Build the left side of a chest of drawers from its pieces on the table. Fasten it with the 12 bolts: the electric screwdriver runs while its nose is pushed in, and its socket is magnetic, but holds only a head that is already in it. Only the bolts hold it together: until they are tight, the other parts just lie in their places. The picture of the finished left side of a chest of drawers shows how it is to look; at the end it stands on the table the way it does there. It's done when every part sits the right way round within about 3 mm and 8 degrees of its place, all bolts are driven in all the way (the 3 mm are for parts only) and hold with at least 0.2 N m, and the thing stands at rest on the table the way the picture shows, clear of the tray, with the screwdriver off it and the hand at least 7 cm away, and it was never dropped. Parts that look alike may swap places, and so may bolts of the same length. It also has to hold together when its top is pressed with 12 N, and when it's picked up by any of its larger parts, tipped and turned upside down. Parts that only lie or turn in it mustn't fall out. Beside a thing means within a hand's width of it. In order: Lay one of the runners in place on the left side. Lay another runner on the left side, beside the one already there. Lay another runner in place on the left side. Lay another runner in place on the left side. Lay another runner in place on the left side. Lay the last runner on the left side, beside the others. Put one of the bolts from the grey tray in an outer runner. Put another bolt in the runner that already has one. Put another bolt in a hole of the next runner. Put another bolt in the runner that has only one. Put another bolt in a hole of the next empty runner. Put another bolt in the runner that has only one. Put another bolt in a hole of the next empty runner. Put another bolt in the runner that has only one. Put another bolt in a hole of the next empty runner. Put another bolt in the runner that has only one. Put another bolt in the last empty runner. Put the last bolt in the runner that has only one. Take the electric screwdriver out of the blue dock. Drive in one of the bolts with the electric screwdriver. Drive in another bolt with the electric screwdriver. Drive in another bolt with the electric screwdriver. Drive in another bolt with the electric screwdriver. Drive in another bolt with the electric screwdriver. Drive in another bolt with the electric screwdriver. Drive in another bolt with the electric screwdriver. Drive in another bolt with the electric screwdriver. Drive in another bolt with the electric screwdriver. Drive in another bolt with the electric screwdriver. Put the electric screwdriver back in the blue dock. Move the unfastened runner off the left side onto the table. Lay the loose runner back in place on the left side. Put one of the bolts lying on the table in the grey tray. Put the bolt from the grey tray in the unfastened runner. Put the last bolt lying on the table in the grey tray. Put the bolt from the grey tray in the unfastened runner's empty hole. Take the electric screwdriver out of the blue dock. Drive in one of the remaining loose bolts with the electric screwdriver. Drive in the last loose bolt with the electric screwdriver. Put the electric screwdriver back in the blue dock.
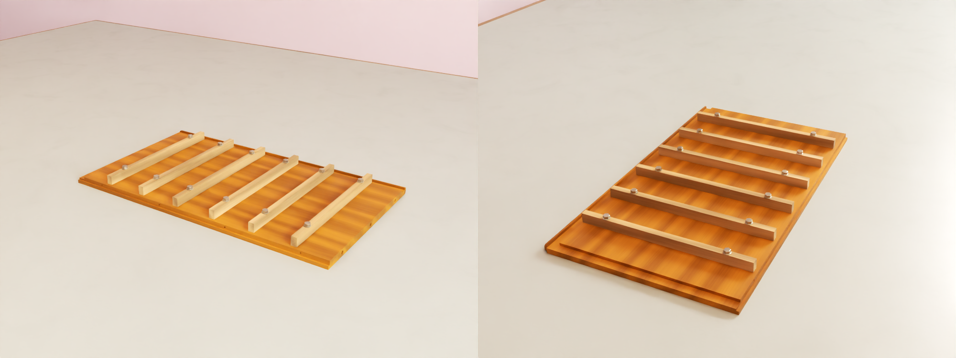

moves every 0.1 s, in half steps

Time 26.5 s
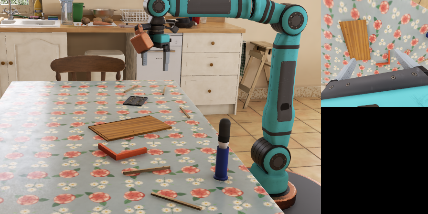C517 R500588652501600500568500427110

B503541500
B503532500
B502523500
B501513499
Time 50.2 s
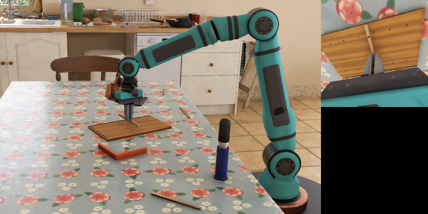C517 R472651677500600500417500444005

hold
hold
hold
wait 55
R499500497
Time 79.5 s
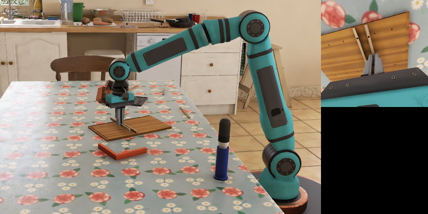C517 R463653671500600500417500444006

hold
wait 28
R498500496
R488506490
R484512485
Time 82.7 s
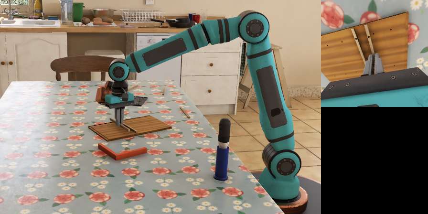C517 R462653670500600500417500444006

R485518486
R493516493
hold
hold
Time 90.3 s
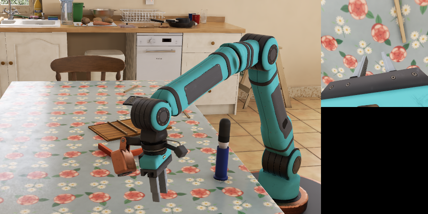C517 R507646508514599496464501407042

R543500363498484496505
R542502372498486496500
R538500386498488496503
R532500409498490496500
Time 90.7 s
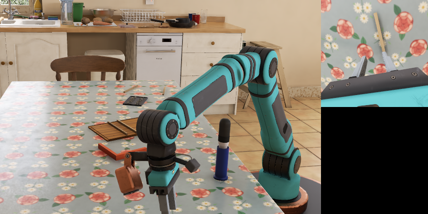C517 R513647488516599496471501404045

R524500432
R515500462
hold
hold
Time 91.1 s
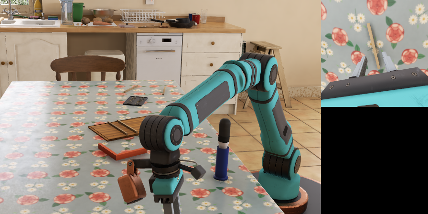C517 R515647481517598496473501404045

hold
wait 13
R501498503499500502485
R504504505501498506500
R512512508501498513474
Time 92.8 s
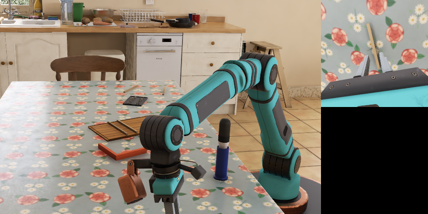C517 R515647481516599496473500404030

R520526510504498519500
R525534513504500527492
R523540512505500525500
R518538509504500519500
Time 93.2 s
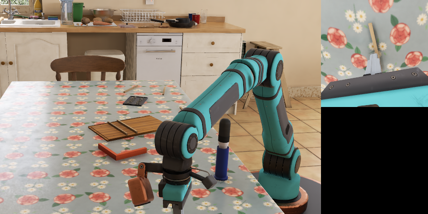C517 R518652482507600498474500403000

R511532505
R503522502
hold
hold
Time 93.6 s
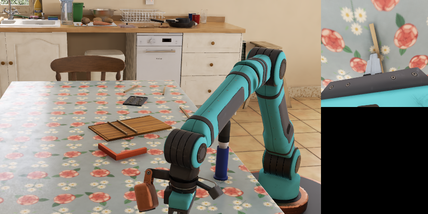C517 R520657482500600500474500403000

hold
R501496503
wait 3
R501498503
R500500504
R501502503
R501502503
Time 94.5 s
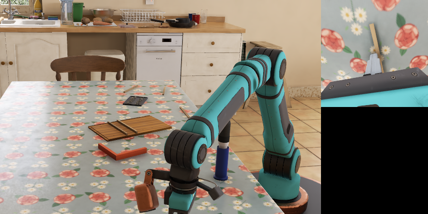C517 R520658483500600500474500403000

R501502506
R502502508
R502502511
R502504511
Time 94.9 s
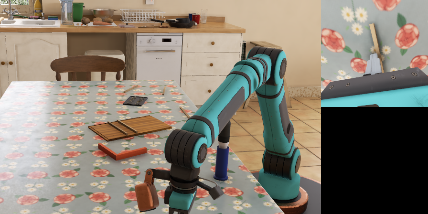C517 R520658483500600500474500403000

R502504511
R502502511
R501498510
R502488508
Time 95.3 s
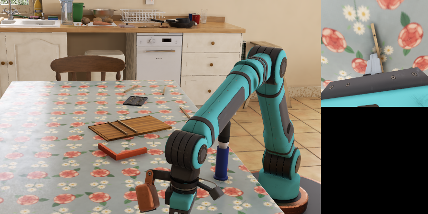C517 R521659484500600500474500403000

R500474507
R500464504
R498466499
R497476491500500500522
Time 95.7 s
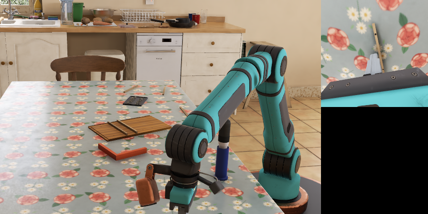C517 R520654485500600500474500403000

R496492481
R494502477
R496504483
R498500492
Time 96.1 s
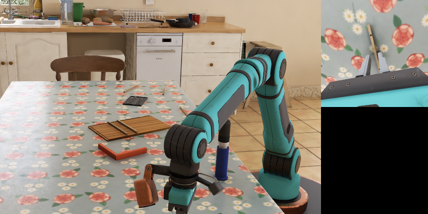C517 R520654482500600500474500403022

hold
hold
hold
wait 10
R501500503
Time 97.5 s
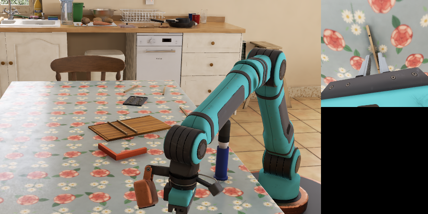C517 R520654481500600500474500403022

R501508503
R501516503
R499522502
R499520502
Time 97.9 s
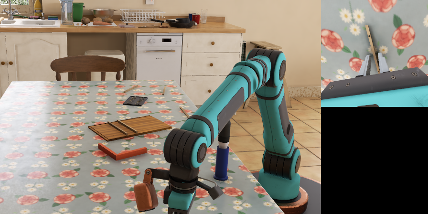C517 R520656481500600500474500403022

hold
hold
hold
R501498503500500500484
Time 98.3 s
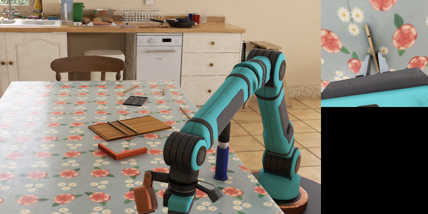C517 R519658481500600500474500403020

hold
hold
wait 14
R500486504
R498466503
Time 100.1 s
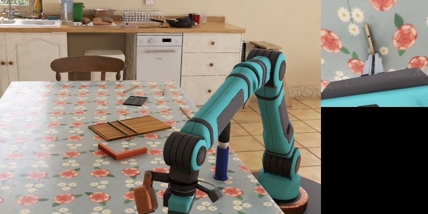C517 R519658481500600500474501403005

R491444518500502500500
R483430541500504500500
R470436576500508500500
R460456607500512500500
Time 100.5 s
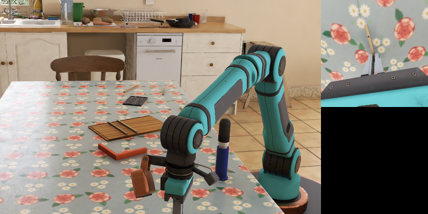C517 R517649488500600500472500404005

R453478629500514500500
R450492641500516500500
R447496645500516500500
R446496643500516500500
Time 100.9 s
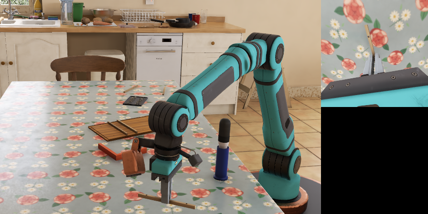C517 R509647509501600500464500407005

R447494642502516501500
R448494643502516501500
R450492644502516501500
R450492644502516501500
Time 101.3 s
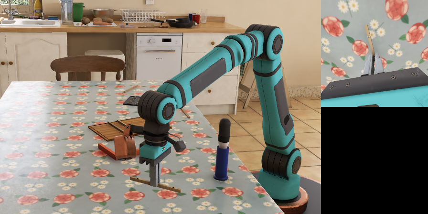C517 R501647532501600500455500410005

R450494644500516500500
R448492643500516500500
R448492643500516500500
R448494640502516501500
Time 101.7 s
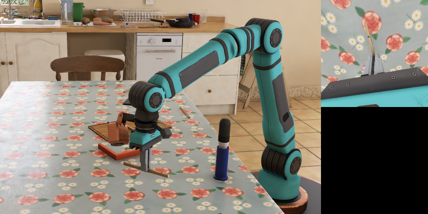C517 R494646554501600499448500415005

R448496640502516501500
R446500643502516501500
R446498646502516501500
R448496647502516501500
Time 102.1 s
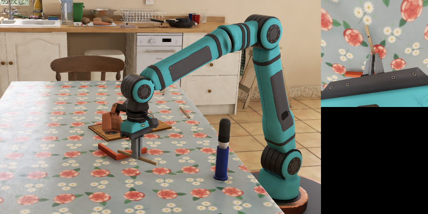C517 R485646577501600499440500420005

R449494646502514501500
R450494644502514501500
R450494641502516501500
R450496641502516501500
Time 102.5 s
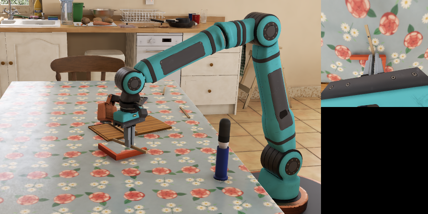C517 R478646599501600500434500425005

R448496640502516501500
R450496641502516501500
R450492641502516501500
R448492640502516501500
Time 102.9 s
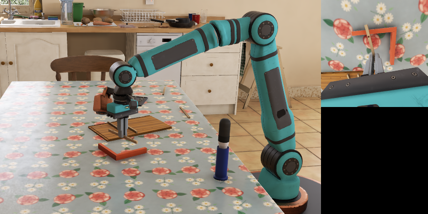C517 R470645622501600500428500431005

R445490641502516501500
R444492642500516500500
R445492645500516500500
R445494645500516500500
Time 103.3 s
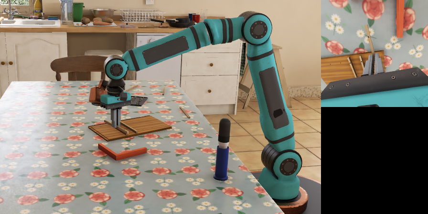C517 R461645644501600499422500438005

R449502634502514501500
R457520615502512501500
R470538583502510501500
R483550549
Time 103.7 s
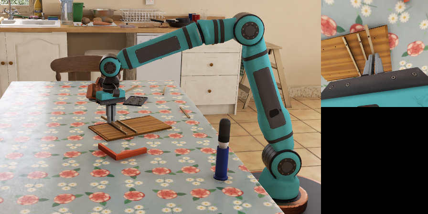C517 R455648662501600499418500443005

R493546522
hold
R503512502
hold
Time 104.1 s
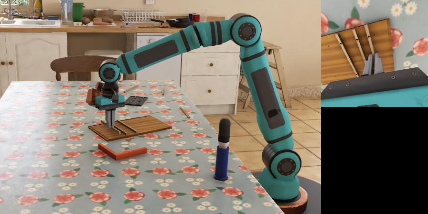C517 R454653664500600500417500444005

hold
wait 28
R499498497
R491504492
R484510487
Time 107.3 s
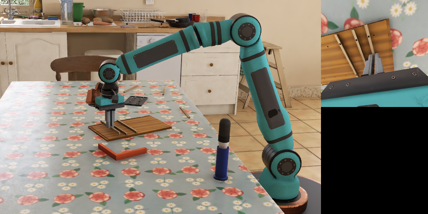C517 R454654663500600500417500444005

R483514489
R490514494
hold
hold
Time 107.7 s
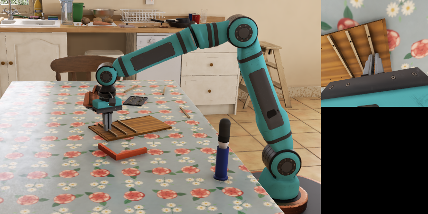C517 R451656662500600500417500444005

hold
hold
hold
hold
hold
R502496501
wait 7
R502498501500500500514
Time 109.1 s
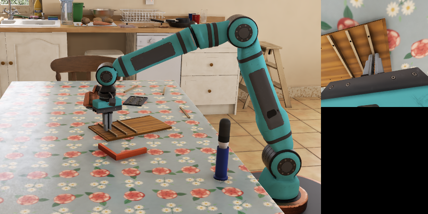C517 R451656662500600500417500444007

R502498501500500500510
hold
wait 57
R503492499
R503478499
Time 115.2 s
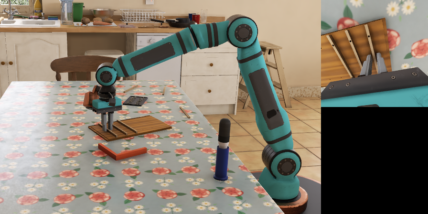C517 R451656662501600500417500444015

R503460499
R502438501
R502424501
R500426500
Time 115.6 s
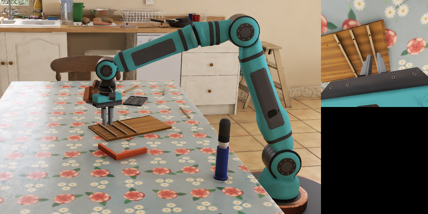C517 R451649662500600500417500444015

R502438501
R500460500
hold
hold
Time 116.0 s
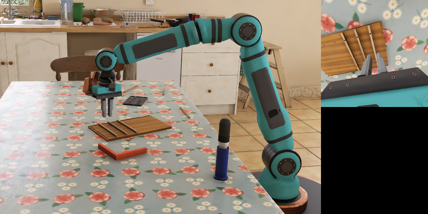C517 R451641662500600500417500444015

hold
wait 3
B498497500
B494492500
B490485500
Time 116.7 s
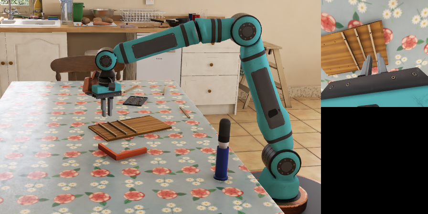C517 R451641663500600500417500444015

R503496502 B485478500
B481472500
B477466499
B474461499
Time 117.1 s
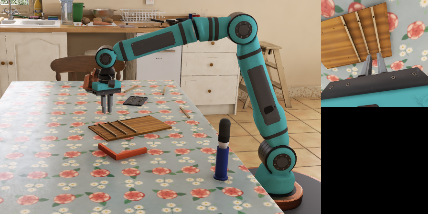C517 R449641676500600500417500444015

B470456499
B466451500
B463447499
B461443499
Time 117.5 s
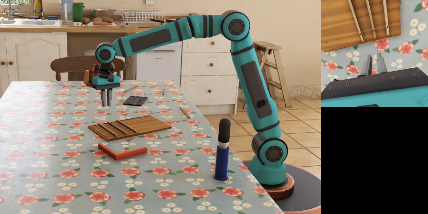C517 R446641699500600500417500444015

B460440499
B458438500
B456436499
B455435499
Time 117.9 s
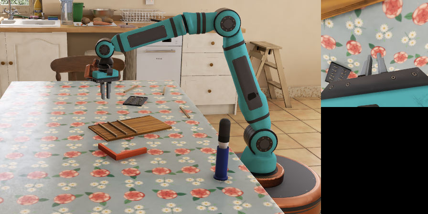C517 R441641728501600500417500444015

B455434499
B456435499
B456435499
B457437499
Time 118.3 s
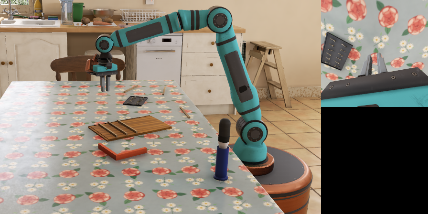C517 R437641760501600500417500444015

B459439499
B461442499
B463446500
B465450500
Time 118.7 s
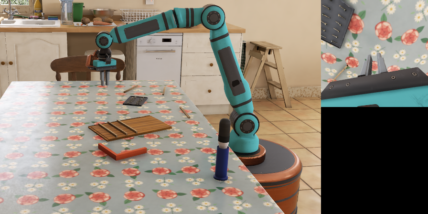C517 R433641785501600499417500445015

B469454499
B472459499
B476464499
B480470500
